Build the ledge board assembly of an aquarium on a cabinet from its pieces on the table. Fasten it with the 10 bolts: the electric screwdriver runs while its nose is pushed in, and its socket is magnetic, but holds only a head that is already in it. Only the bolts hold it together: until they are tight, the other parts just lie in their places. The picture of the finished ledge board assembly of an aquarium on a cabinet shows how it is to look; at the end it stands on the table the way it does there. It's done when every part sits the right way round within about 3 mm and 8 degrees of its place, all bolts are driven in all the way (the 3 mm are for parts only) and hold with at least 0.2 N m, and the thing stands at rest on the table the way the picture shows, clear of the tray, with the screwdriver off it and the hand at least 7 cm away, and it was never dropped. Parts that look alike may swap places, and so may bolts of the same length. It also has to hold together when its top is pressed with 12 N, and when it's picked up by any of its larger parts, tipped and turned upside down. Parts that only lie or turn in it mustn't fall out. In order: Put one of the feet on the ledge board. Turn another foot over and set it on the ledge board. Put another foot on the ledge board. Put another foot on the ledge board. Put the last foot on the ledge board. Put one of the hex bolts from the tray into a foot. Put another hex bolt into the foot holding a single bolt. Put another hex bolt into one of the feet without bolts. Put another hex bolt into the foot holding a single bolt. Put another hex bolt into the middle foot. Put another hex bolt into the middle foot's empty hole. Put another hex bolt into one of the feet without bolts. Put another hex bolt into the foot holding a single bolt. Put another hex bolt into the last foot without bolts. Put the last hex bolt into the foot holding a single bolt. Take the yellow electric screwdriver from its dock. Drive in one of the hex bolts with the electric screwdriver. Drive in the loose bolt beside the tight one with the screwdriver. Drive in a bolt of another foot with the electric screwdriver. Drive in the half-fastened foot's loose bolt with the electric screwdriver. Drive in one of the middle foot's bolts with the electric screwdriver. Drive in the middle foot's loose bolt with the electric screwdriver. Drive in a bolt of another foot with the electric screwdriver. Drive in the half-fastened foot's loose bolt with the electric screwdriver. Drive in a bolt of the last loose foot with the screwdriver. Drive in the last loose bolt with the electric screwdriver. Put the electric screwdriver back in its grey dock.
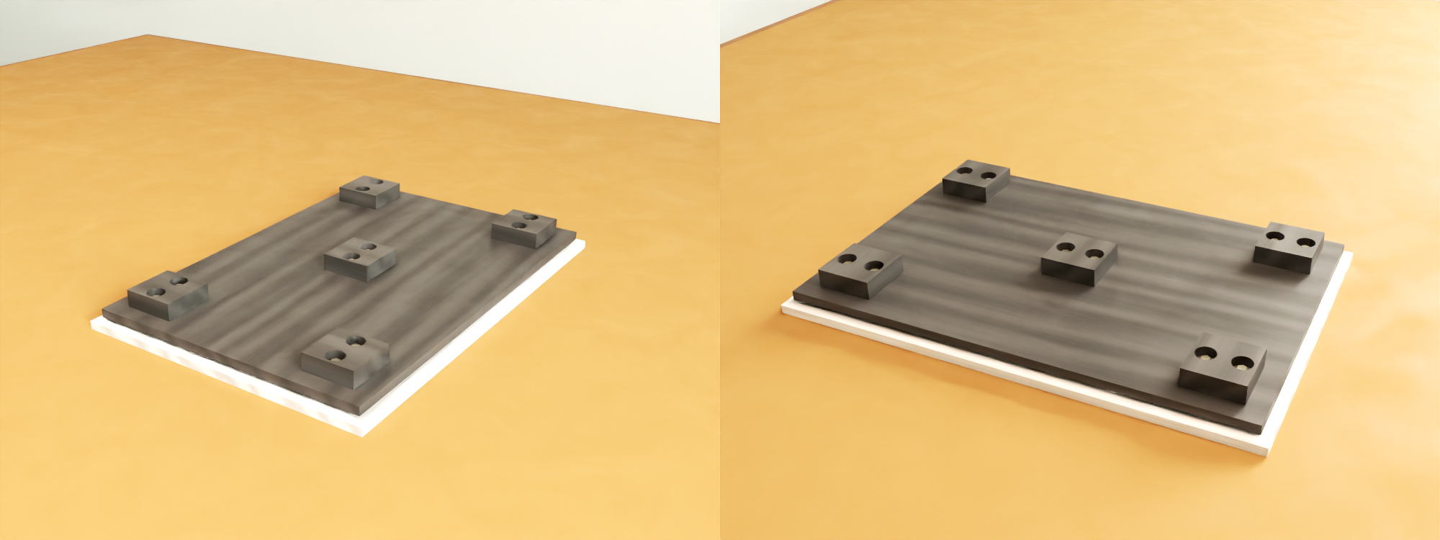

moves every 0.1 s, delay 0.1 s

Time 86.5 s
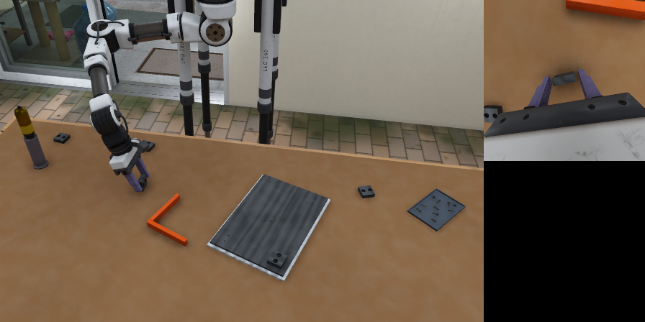C540 R427721484527596495484500401052e389642572

R501499499505500529500
R501498500505500529500e514473454
R501500501506500528500
R501501500505500526500
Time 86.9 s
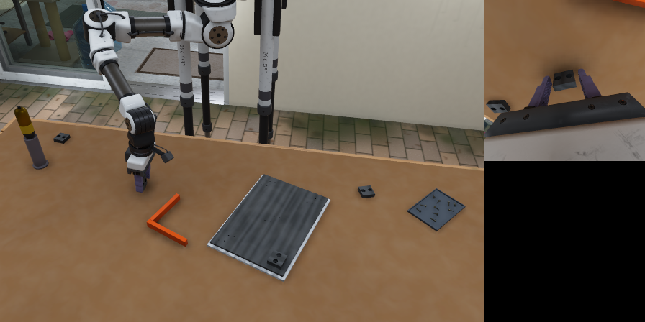C540 R427720484485599502484499401052e393628555

R501502499504500523500
R501500499503500519500
R501500500503500515500
R500501501502500510500
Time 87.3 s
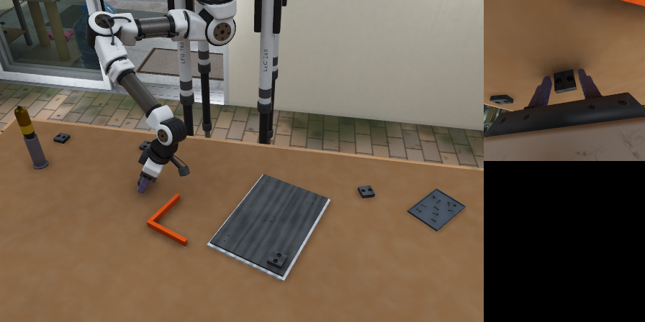C540 R427721484452588507484499401052e402624538

R500501500501500506500
hold
hold
hold
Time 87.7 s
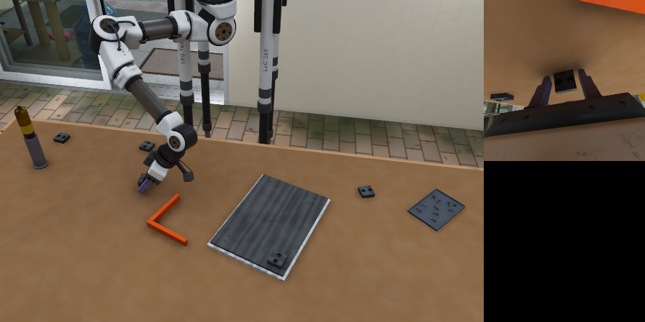C540 R427721484443582508484499401052e406625532

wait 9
R500500500500500500460
R500500500500500500460
R500500500500500500460
hold
R500500500500500500461
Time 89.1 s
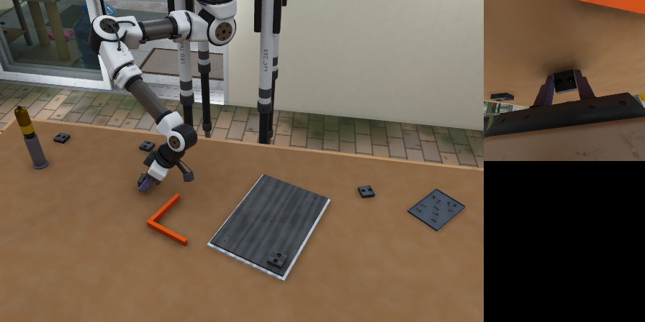C540 R427721484444582509484499401038e406625532

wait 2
R500496500
R500491500
R507484500499501497500
R518479500496501492500
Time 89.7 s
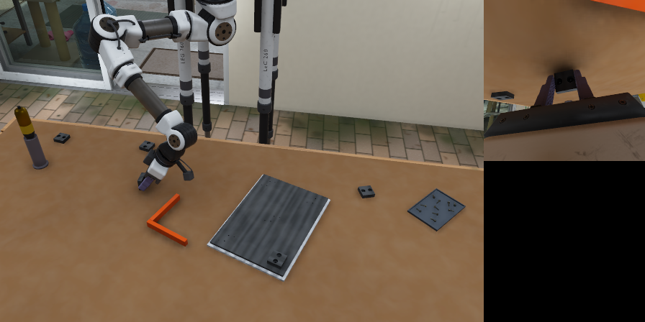C540 R428719484444582508484499401037e405623533

R532479500493502486500
R545483500491503481500
R553488500490503478500e488510517
R556491499489504476500
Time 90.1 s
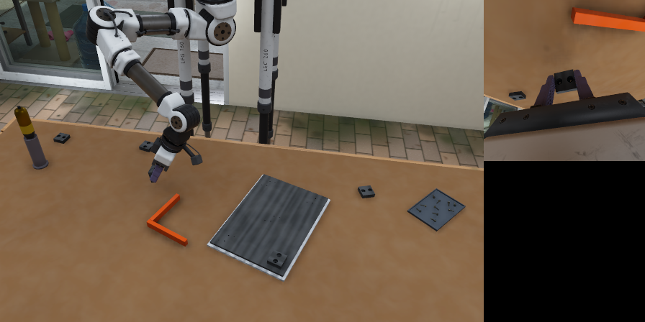C540 R440711484460592502481494402037e402620538

R556494499489504475500
R556495500490504475500
R557497500490504474500
R557498500490504474500
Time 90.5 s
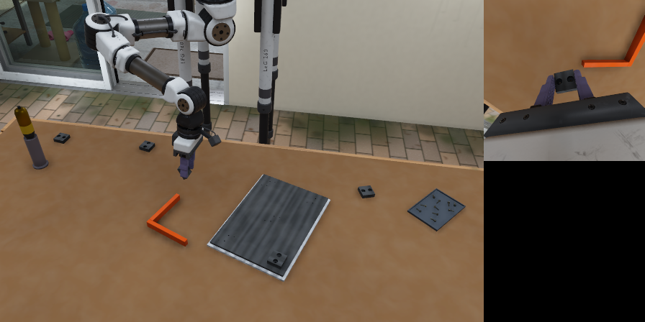C540 R464708484494599489472487405037e398628545

R557498500491504474500
R558499501491504473500e497548511
R558501501492504473500
R557502500492503473500
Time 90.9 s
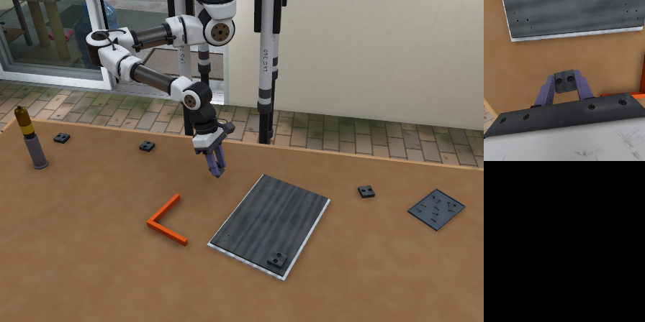C540 R488707485529592475461488409037e395644549

R556504500492503474500
R555507501493503474500e516563515
R548510501494502477500
R539513501495501481500
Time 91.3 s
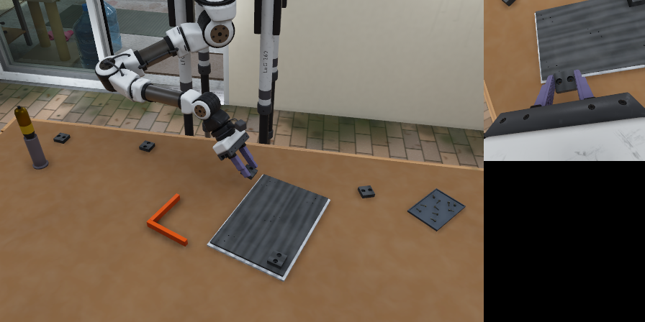C540 R511708485560572465454495411037e399668553

R526515501497501487500
R513513501498501494500
R504510500499500498500
R501507500
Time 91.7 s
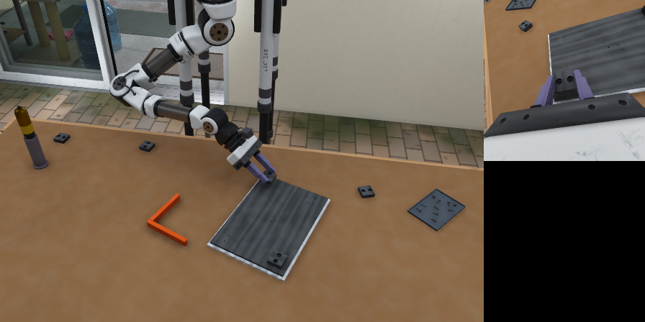C540 R523713485572557461452500412037e405684558

R501505500
R501504500
R500503500
hold
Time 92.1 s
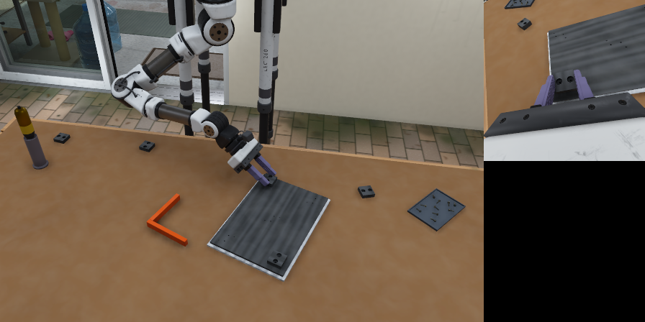C540 R523716485572557461452500412037e405684559

hold
hold
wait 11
R500501500501501499500
R500502500
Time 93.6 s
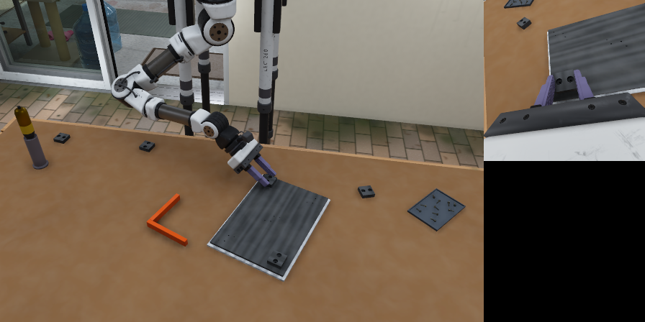C540 R523716485572557461452500412037e405684559

hold
R500502499
hold
R500501500
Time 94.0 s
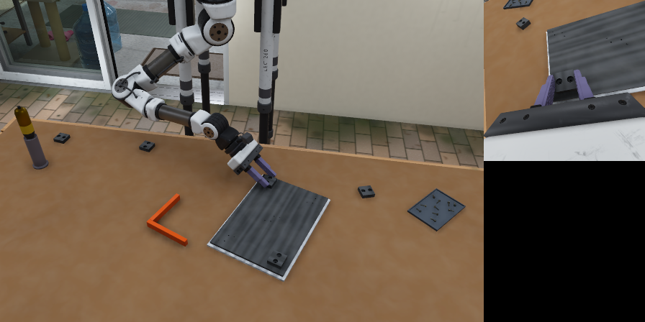C540 R523717485572557461451501413037e406685559

R500501501
hold
R500501500
R500502500
hold
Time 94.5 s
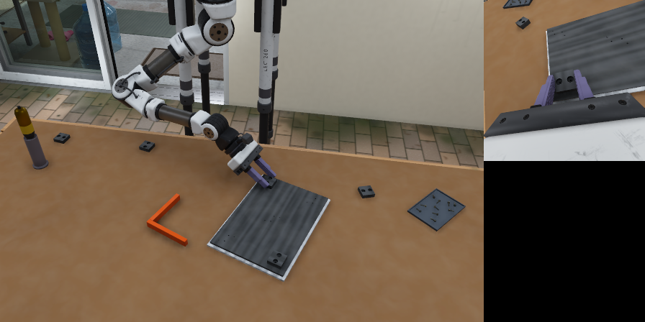C540 R523717485572557461451501413037e406685559

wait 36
R500502500500501500515
hold
hold
hold
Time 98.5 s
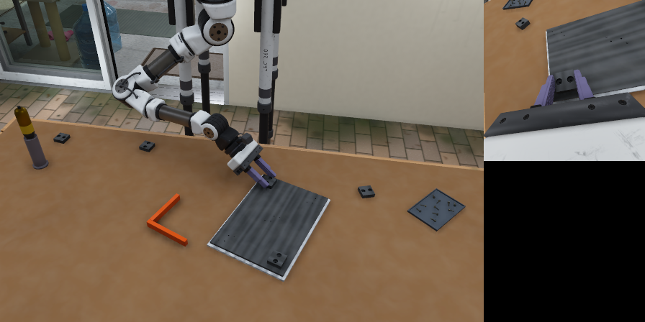C540 R523717485572556460451501413040e406686560

hold
hold
R500497500
R500492500
R495487500502501500500
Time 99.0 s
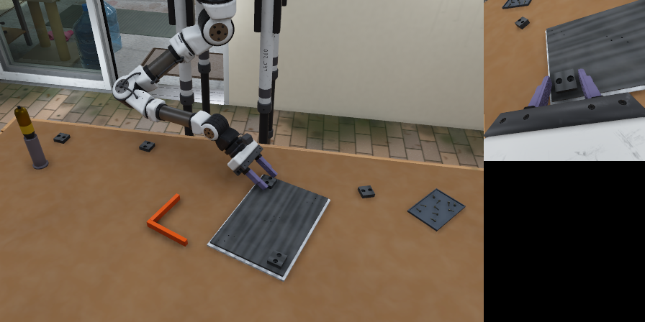C540 R523717485572557460451501413052e406686560

R484484499507504500500
R470484498512508499500
R458489499516511498500
R450493500519514497500
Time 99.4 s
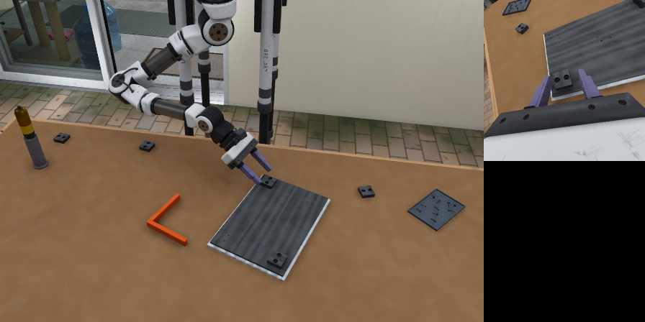C540 R517711485570560461445510417052e402681561

R446495501520516497500
R446497502520516498500
R446499503520516499500
R446499505519517499500
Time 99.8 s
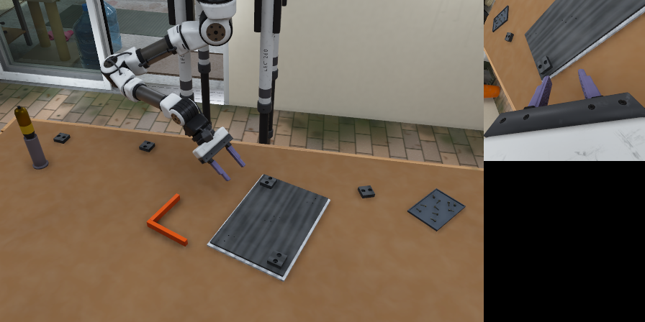C540 R494709485564568464430533437052e395671572

R446499506519518499500
R447499507519518499500
R447500508518519499500e495483522
R447501510517520500500
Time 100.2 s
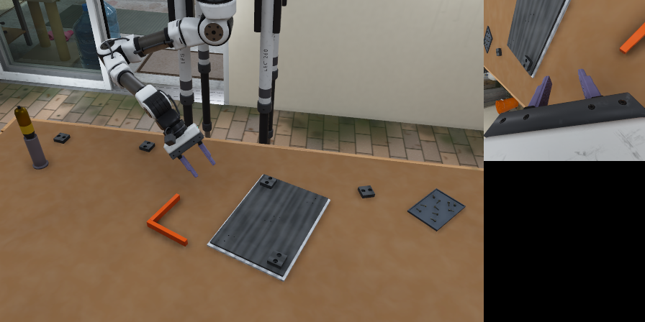C540 R471708487556577469418548469052e391662583

R447501511517520501500
R447501512516520501500
R447501513516520500500
R448501515515521501500
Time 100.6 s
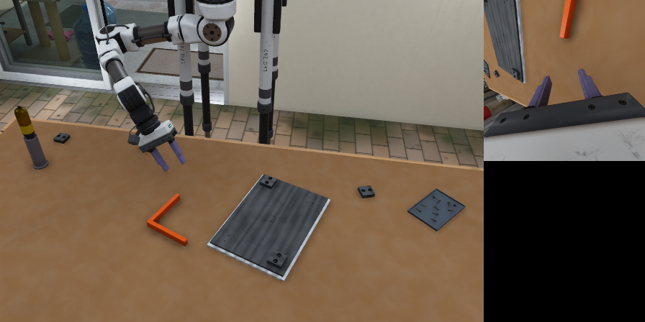C540 R448709492548584474414551507052e390654592

R449501517515521502500e500482517
R449501518514522502500
R449501518513522502500
R450502519513522502500
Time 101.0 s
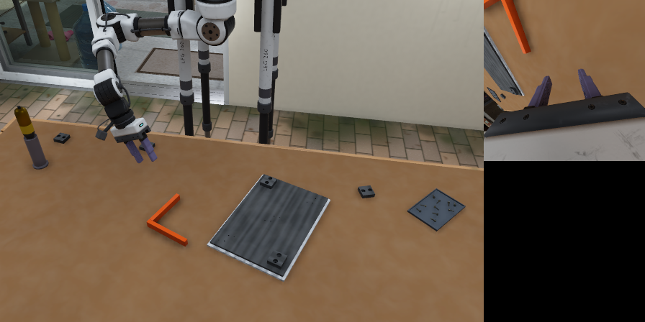C540 R426709498539590479421544544052e390646600

R450502521512522502500
R451503522511522503500
R451503523511523504500
R452502523511523504500
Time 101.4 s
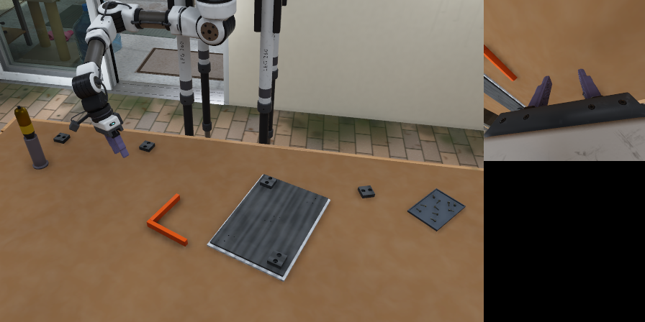C540 R405710507529594484440531573052e390639606

R452502524510523504500
R452503526509522504500e503491509
R452504527508522505500
R453505527507523505500
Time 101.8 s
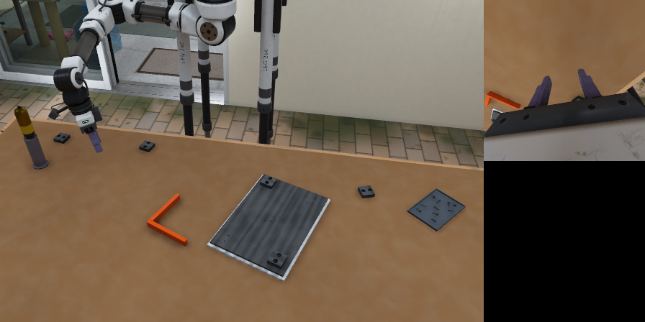C540 R384711517520598490467516593052e391633609

R454504528507523505500
R455505529506522505500
R456506530506522506500
R458508530505521506500
